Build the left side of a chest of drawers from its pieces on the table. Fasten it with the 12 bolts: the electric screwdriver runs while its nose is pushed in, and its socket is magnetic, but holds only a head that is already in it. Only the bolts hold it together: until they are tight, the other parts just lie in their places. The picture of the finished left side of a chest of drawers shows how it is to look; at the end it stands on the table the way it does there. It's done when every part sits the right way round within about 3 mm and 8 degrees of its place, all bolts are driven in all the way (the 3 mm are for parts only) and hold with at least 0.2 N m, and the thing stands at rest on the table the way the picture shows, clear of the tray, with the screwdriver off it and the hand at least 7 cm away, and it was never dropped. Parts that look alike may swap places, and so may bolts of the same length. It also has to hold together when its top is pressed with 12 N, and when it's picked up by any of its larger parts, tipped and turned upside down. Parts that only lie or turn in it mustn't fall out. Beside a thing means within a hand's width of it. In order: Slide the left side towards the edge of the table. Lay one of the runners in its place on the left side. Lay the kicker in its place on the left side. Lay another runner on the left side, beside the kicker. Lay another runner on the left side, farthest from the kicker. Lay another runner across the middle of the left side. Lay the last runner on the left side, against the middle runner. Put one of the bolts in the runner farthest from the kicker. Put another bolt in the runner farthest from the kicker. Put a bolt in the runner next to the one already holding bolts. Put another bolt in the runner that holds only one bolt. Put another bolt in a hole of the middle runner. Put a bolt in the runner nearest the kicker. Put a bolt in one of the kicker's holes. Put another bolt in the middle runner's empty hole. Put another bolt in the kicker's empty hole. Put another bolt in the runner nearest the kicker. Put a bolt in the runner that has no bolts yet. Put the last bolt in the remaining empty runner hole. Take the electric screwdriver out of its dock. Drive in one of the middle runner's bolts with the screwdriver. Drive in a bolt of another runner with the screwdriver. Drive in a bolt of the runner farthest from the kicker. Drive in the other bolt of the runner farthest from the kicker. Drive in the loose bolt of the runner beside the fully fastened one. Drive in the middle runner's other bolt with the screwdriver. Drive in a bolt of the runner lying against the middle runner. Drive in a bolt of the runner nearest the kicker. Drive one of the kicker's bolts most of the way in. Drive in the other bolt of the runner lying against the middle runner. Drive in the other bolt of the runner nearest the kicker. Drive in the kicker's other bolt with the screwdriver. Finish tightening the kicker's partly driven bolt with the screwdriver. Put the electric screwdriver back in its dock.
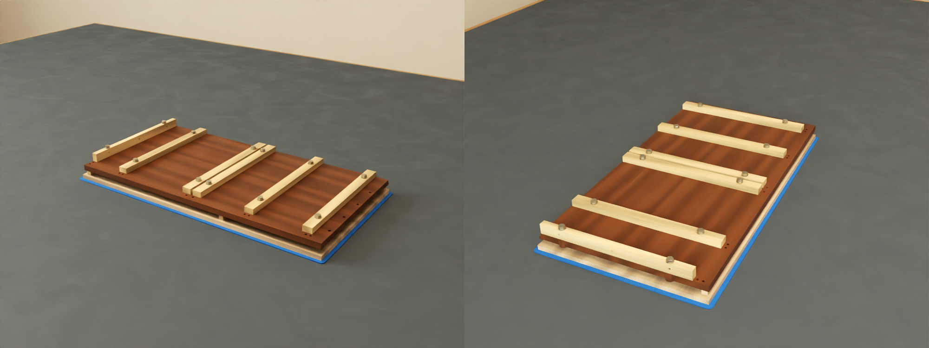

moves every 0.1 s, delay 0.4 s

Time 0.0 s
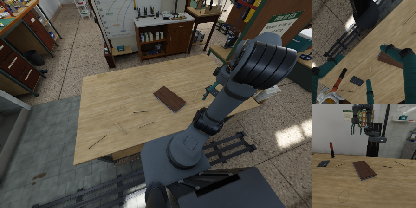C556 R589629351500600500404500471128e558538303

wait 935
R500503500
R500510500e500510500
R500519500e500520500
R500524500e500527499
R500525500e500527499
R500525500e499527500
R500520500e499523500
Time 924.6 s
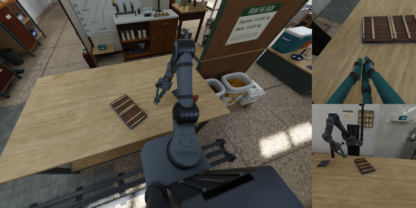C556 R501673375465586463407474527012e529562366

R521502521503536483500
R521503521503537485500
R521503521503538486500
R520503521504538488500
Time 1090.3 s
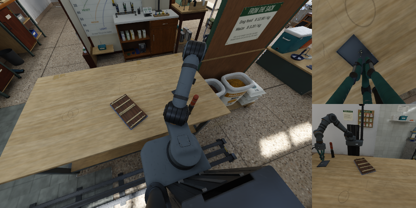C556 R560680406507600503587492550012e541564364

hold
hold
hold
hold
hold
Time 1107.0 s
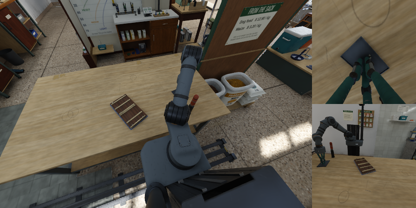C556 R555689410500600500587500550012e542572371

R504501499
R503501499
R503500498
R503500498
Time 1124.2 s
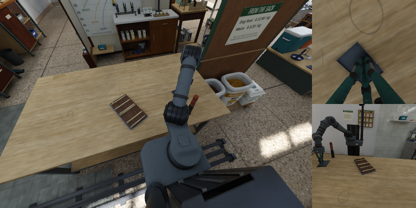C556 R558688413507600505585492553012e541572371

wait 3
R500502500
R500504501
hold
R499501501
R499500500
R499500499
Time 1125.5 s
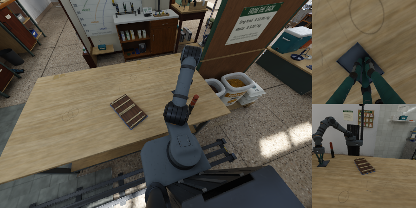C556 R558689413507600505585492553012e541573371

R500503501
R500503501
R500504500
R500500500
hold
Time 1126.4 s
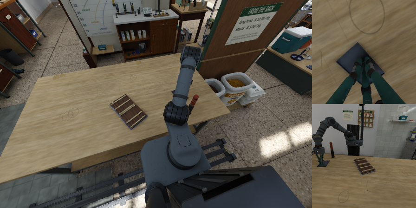C556 R558690413507600504585492553012e541573371

hold
hold
hold
hold
R500500500500500500488
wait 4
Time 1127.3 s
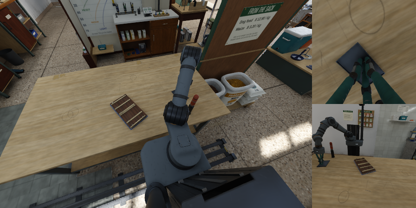C556 R558690413507600505585492553011e541573371

hold
hold
hold
hold
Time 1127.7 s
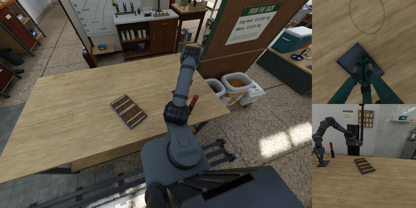C556 R558690413507600505585492553005e541573371

hold
hold
hold
hold
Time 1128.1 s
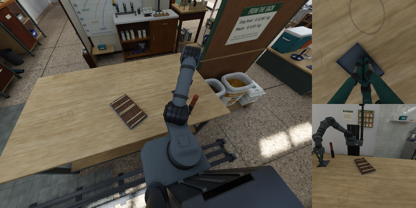C556 R558690413507600505585492553004e541573371

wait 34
R500498500
R499491500
R496484498500499500500
R486479493499495501500
R475478489499489501500
R465482487500479503500
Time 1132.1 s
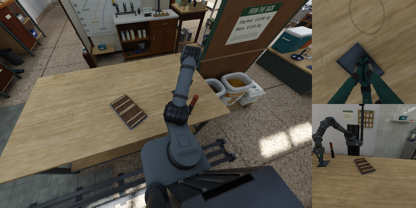C556 R558688413507600505585492553004e541572371

R459486484500470505500
R456490483501465507500
R456492484502463508500
R456494484504462509500
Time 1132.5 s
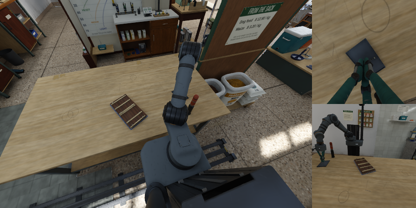C556 R548679410504600506574493567004e535564365

R456495483506463510500
R457496484508465512500
R459497485509466512500
R461498487511468513500
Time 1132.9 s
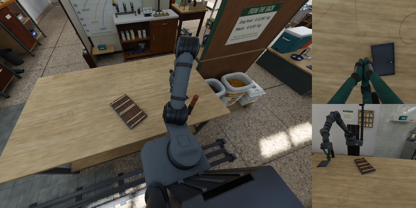C556 R529676402491599508530495595004e530557360

R463497488512471513500
R464497488514474514500
R464498488515476514500
R463499489517476514500e501513506
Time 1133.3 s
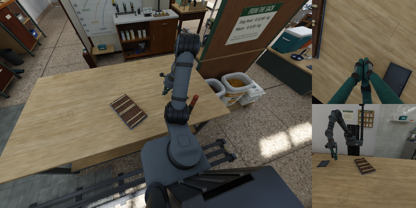C556 R510674395468594512478480595004e529554357

R458500487519476516500
R454499484523477519500e505528511
R453499484525479520500
R453500484527481521500
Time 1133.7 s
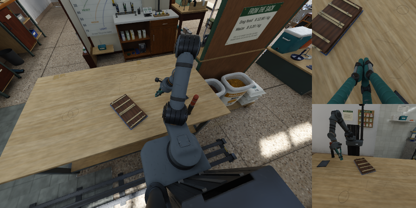C556 R494673390445582516453453575004e529556358

R454502484527484521500e510556521
R457502485525488520500
R461506485520492517500
R466510486514495512500
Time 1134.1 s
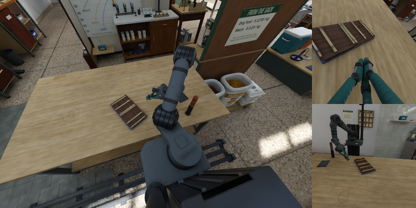C556 R473675383419554521454418535005e532573364

R478515490507498506500
R489515495
R497509498
hold
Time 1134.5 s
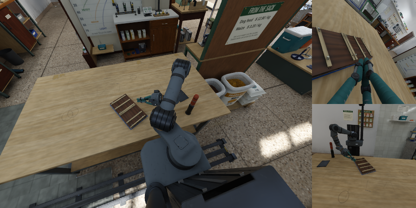C556 R457676377407530523471405508004e531594370

hold
hold
hold
hold
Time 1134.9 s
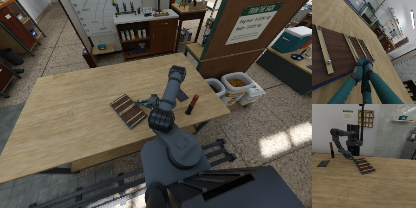C556 R456679376407529523472404507004e529600371

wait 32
R499500499
R497500498
R494501497
R492502496
R491503495
R491503494
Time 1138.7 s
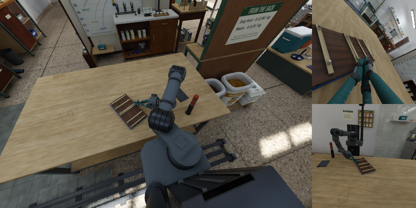C556 R455679376407530523471404507004e528600371

R491503495
R494504497
R497505498
hold
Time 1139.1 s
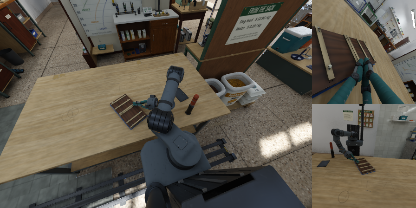C556 R452680374407530523471404507004e525602371

hold
hold
hold
hold
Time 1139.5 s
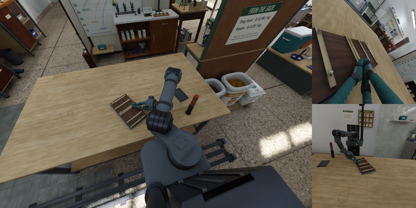C556 R450682372407529523471404507004e523603370

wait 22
R500501500
R500503500
R500504500
R500503500
hold
hold
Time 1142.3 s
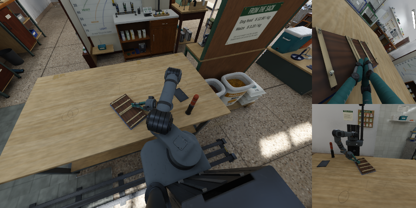C556 R450682373407530523471404507004e523604371

hold
hold
hold
hold
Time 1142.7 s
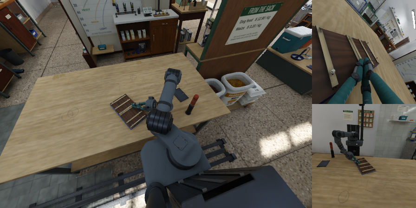C556 R450683372407529523471404507004e523605371

hold
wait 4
R500500500500500500514
R500499500500500500503
R500499500500500500507
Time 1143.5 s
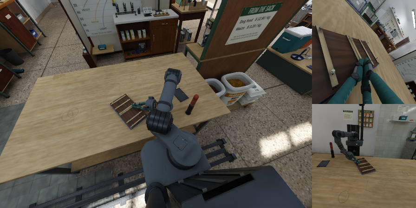C556 R450683373407529523471404507004e523605371

hold
R499499500
hold
hold
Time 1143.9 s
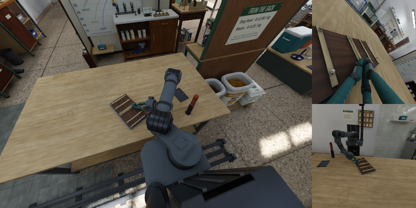C556 R450683373407529523471404507008e523604371

R500500500
R500499500
R500498500500500500504
R502497499
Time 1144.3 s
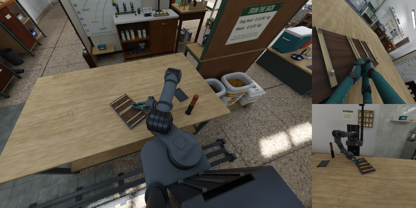C556 R450683373407529523471404507013e523604371

R506496498
R508491498500500500496
R505481499
R501478500
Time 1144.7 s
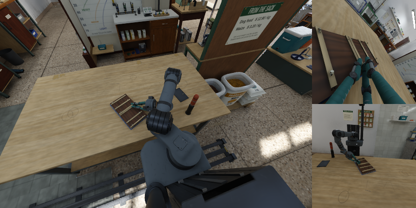C556 R450682372407529523471404507018e523603370

R499486500
hold
hold
hold
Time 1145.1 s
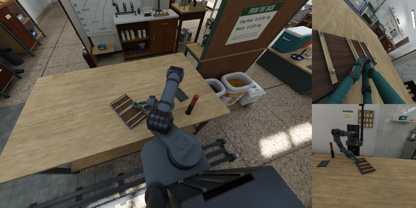C556 R452676372407530523471405507014e526596369

hold
hold
hold
hold
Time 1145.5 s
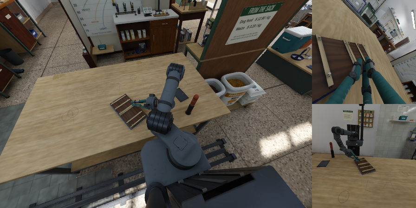C556 R452674372407530523471404507014e525595369

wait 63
R500500500500500500503
R504497502
R511493504500500499497
R523492507494502495500
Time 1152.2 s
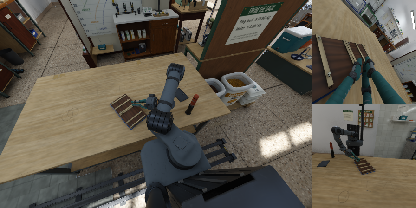C556 R452674372407529523471404507014e525595369

R534495511487504490500
R542498514481507485500
R546501515476510481500e499443478
R548502516474515480500
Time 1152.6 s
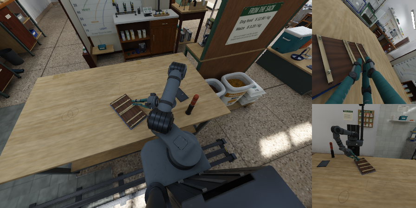C556 R459672374409536523467407514012e529590368

R548502516474518479500
R547503516475521481500
R545504516477522482500
R543504515480523483500
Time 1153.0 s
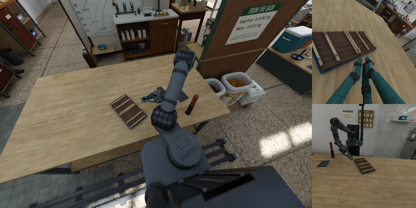C556 R476672380424561520452425545012e531568361

R541503514483524485500
R540503512484525486500
R539503513486526487500
R539503514488527488500
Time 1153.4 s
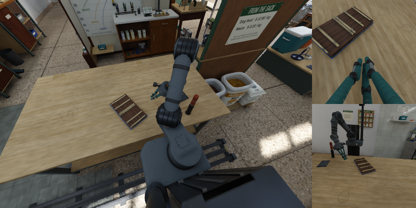C556 R498673387452586515460463584012e528555355

R540503514488530488500
R543502515489533488500
R545502516491536489500
R547503515493538489500
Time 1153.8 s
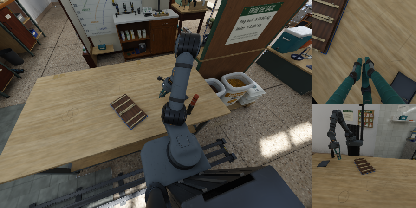C556 R515674392473596511492486599012e529553355

R548504514494539490500
R548504515496540491500
R547504515497538492500
R544505514499533494500
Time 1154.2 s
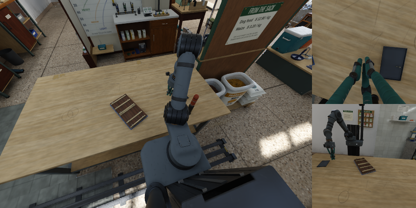C556 R532675398490599508536496593012e531555357

R539506512500525496500
R530508508500514497500
R519508505500505498500
R508505502
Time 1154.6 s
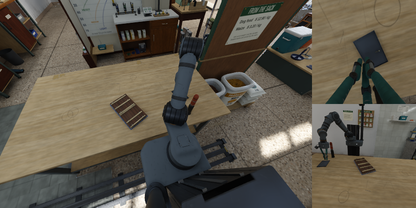C556 R552677404504600505579494562012e537560362

hold
hold
hold
hold
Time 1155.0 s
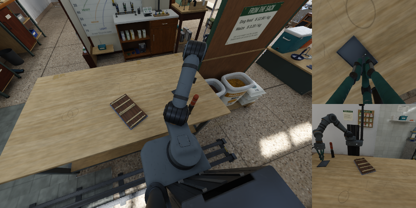C556 R561679407507600504586492551012e541564364

hold
hold
hold
hold
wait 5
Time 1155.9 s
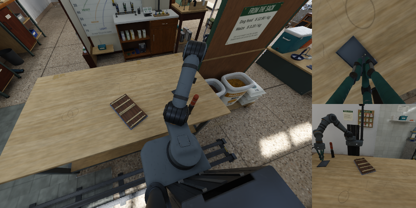C556 R561679407507600504586492551012e541564364

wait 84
R500500500500499500496
R501500501500494501500
R503501502499487501500
R505503504498478501500
R507504505497470501500
R509505507497464502500
R510506508497462502500
R510508508498463502500
